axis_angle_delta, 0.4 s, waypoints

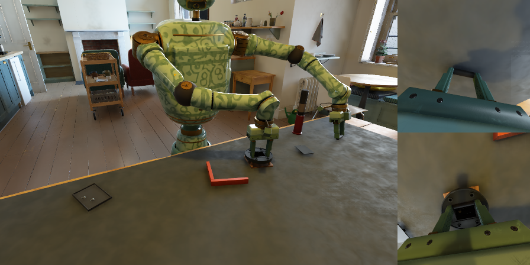R 495 66 803, 0 0 -100, -35 -94 0, 52. L 505 568 781, 23 4 -97, -20 98 0, 48. Base. Camera 1074 -507 1252, -81 42 -41, 46 89 -1

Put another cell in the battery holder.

right position: 0.0 0.0 0.1
left position: 0.0 -0.1 0.2; rotation: -0.09 0.14 -0.99 0.5; gripper: 4.3
base: 0.0 0.0 0.0
